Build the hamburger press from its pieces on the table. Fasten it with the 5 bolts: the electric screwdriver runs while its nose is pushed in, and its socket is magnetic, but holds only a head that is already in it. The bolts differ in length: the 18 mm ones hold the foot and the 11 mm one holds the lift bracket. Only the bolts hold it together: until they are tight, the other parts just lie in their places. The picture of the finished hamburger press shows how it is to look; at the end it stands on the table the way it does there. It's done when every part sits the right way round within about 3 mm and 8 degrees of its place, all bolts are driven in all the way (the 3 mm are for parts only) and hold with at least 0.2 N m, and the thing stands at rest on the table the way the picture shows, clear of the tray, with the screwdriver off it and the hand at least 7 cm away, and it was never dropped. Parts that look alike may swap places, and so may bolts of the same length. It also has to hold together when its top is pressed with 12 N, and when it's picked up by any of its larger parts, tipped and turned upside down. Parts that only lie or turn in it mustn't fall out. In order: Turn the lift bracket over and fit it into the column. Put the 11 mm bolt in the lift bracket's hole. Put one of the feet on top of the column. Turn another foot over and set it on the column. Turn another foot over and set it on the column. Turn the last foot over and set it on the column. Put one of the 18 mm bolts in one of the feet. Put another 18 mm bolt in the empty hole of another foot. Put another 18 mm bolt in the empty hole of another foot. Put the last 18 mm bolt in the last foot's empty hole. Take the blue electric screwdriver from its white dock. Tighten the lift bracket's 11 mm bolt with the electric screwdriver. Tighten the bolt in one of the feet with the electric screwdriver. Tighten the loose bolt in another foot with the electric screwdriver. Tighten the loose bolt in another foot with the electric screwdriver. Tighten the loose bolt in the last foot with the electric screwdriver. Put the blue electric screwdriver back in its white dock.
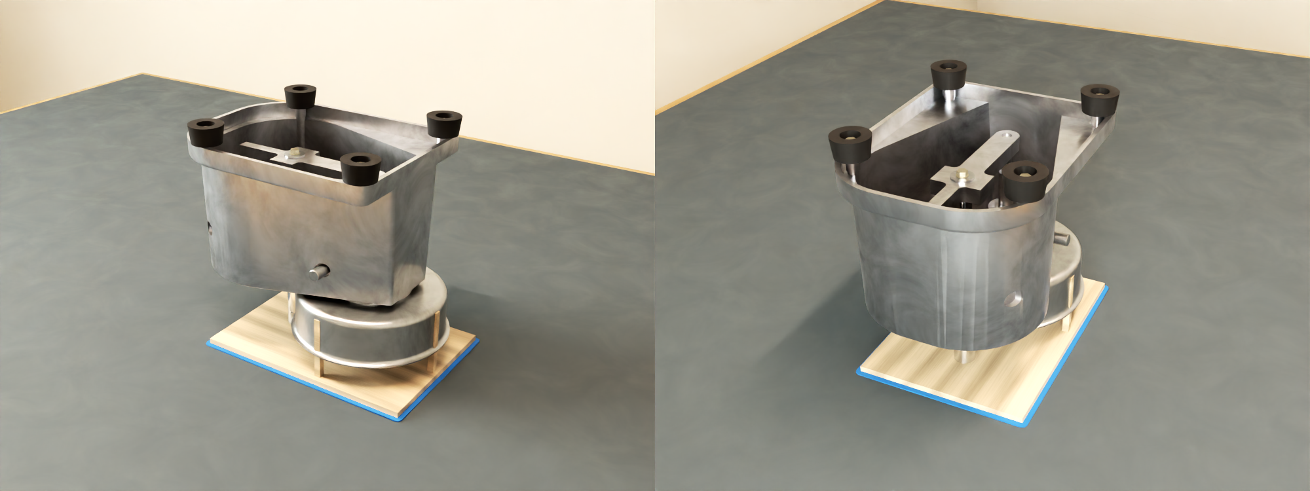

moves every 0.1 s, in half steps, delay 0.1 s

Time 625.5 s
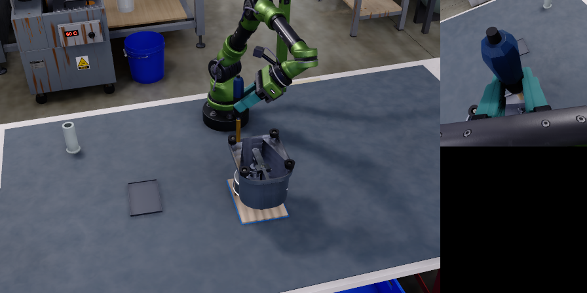C538 R507718572422563501501500600027e526680644

R500504502
R498500501
R497498503
hold
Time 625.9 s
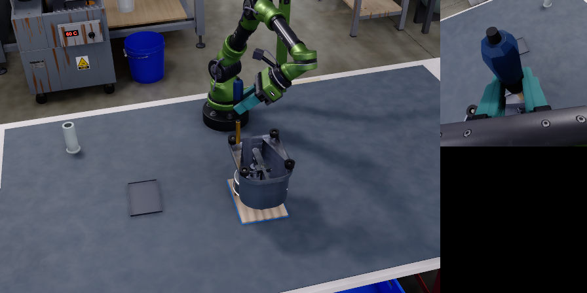C538 R507720572422563501501500600027e525680645

R500500502
R498500501500500500500
R497498503
hold
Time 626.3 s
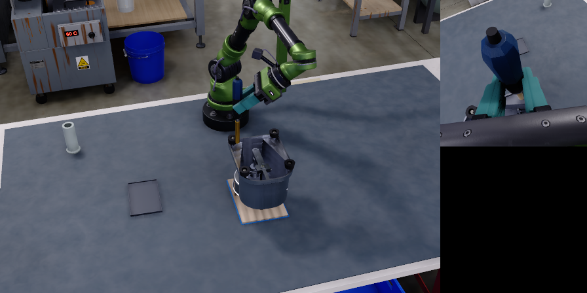C538 R507720573423563501501500600027e525679645

R500500502
hold
hold
hold
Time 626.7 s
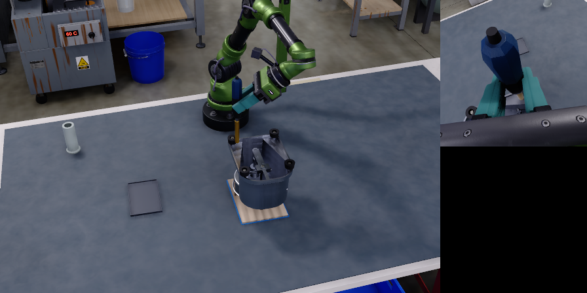C538 R506719573423563500501500600027e524679646

hold
hold
hold
hold
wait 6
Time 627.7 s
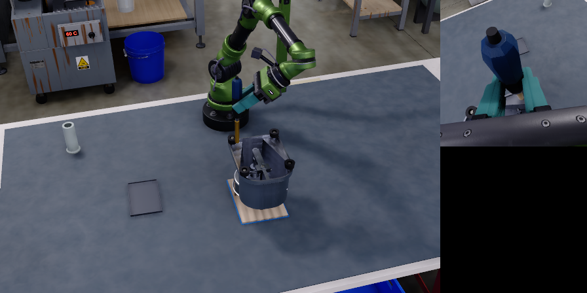C538 R506720573423563501501500600027e524679646

hold
hold
hold
hold
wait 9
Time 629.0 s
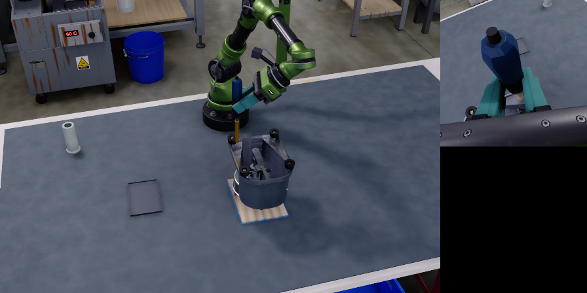C538 R506720573423563501501500600027e524679646

hold
hold
hold
hold
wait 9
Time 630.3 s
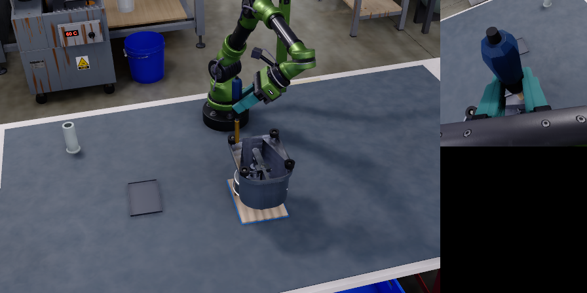C538 R506720573423563501501500600027e524679646

hold
hold
hold
hold
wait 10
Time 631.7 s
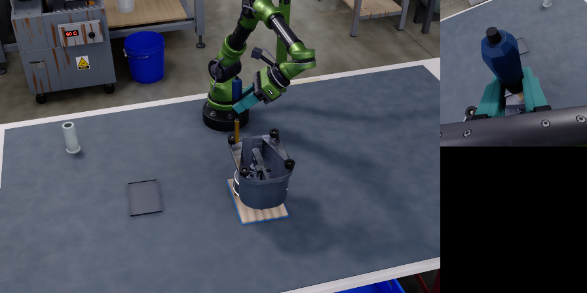C538 R506720573423563501501500600027e524679646

hold
hold
hold
hold
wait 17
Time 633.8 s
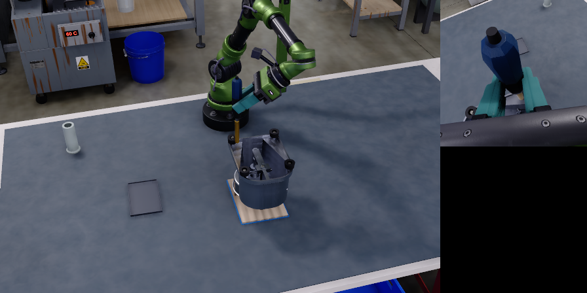C538 R506720573423563501501500600027e524679646

hold
hold
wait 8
R500498500
hold
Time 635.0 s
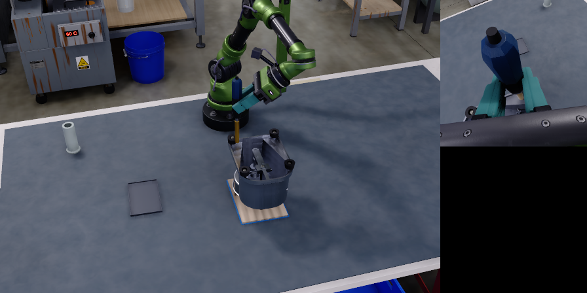C538 R506720573423563501501500600027e524679646

hold
R500498500
hold
hold
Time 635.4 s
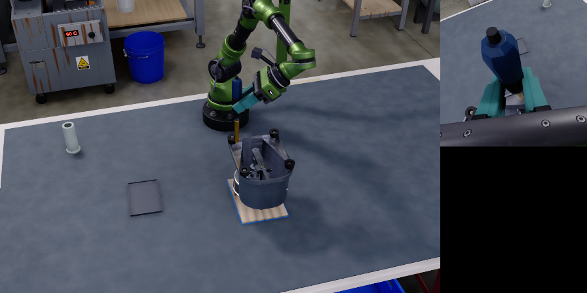C538 R506719573423563501501500600027e525679646

R500498500
hold
hold
R500498500
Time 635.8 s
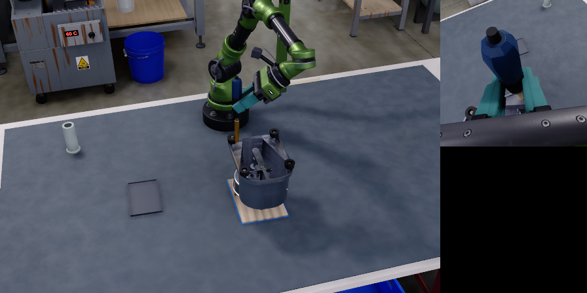C538 R506719573423563501501500600027e525679646

hold
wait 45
R502496499
R503492497
R500486498
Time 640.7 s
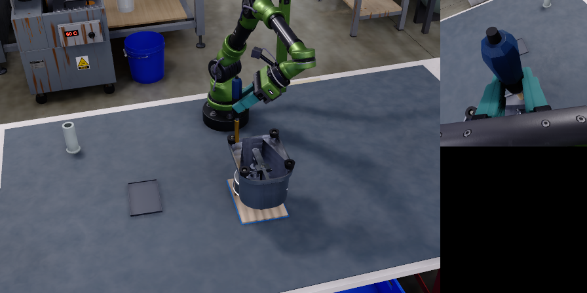C538 R507719573423563501501500600027e525679646

R497482505
R493480513
R489484518
R488490526
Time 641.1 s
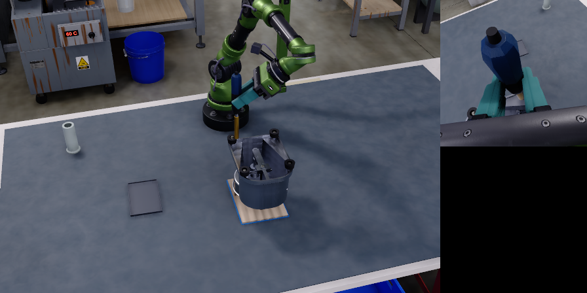C538 R506716574423563501501500600027e524678647

R489496528
R492498525
R496498517
hold
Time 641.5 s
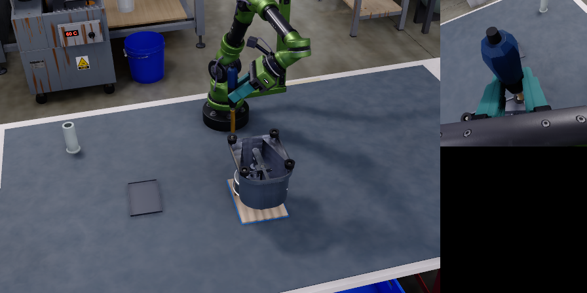C538 R503714580423563501501500600027e520675652

hold
hold
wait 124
R499500498
R498502489
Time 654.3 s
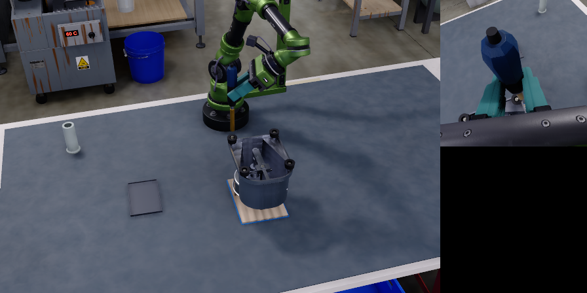C538 R503714580423563501501500600027e520675652

R500506484
R499508485
R500508490
R501506494
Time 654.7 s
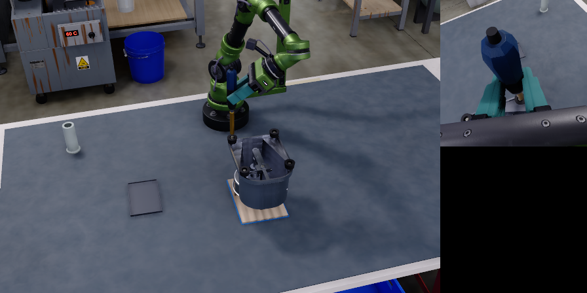C538 R503716578423563501501500600027e521676650

R500504498
R500504500
hold
hold
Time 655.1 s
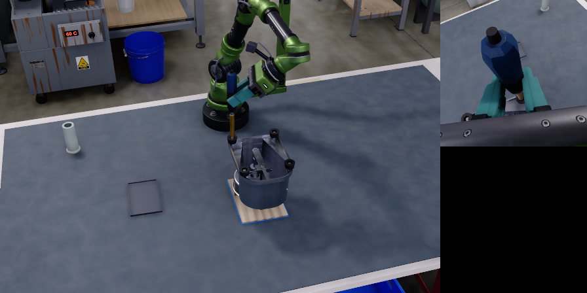C538 R503717577423563501501500600027e521676650

hold
hold
R500500500
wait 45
R501498502
hold
R500500500
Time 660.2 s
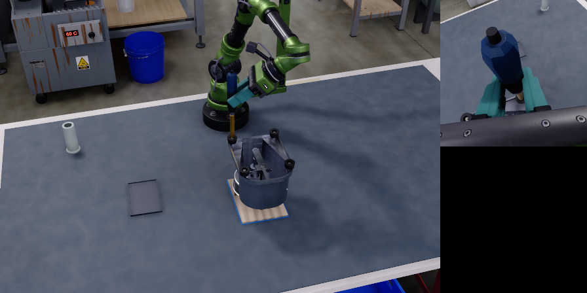C538 R503717577423563501501500600027e521676650

hold
R500502500
R500502500
R500502500
hold
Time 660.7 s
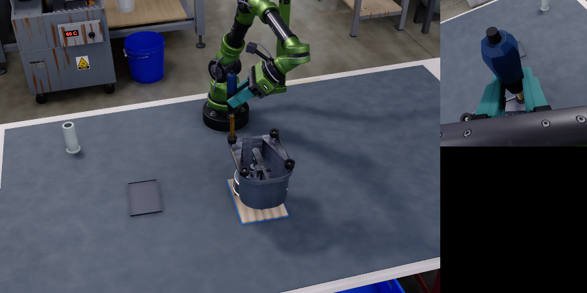C538 R503718577423563501501500600027e521676650

hold
hold
hold
hold
hold
hold
hold
hold
hold
hold
R500502500
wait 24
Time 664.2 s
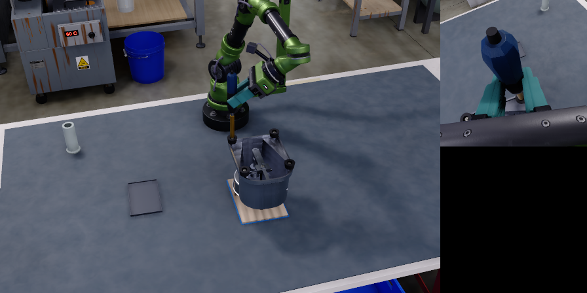C538 R503718577422563501501500600027e521676650

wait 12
R500500500
R500498500
hold
hold
hold
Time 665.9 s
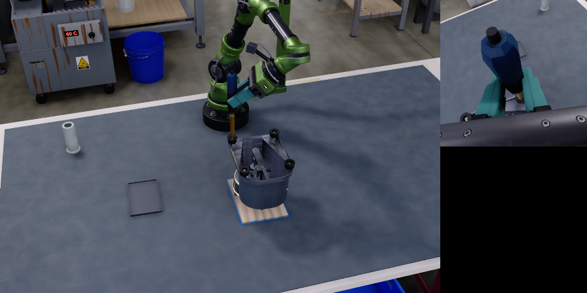C538 R503718577423563501501500600027e521676650

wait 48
R502500500
R502502500
hold
R500504498
hold
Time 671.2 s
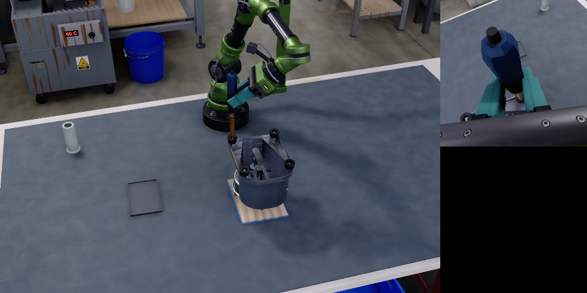C538 R503718577422563501501500600027e521676650

R500504500
hold
hold
hold
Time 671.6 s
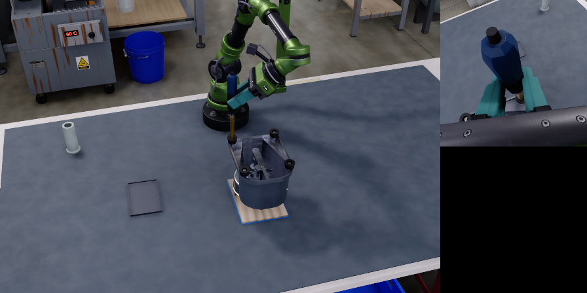C538 R503718577422563501501500600027e522677649

hold
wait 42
R500504500
R500506500
R500506500
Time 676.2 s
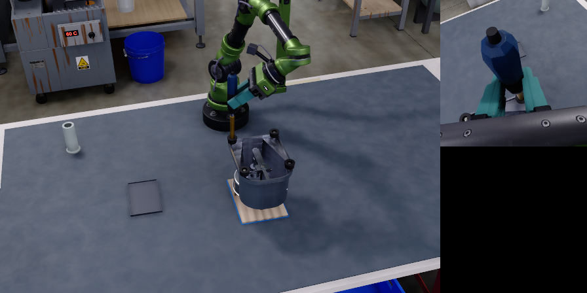C538 R503719577422563501501500600027e522677649

R500506500
R502508500
hold
hold
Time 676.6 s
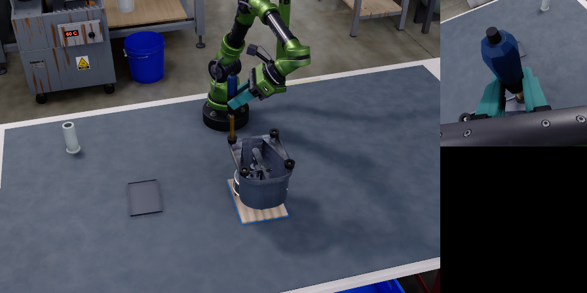C538 R503719577422563501501500600027e522677649

R500506500
R500508500
hold
hold
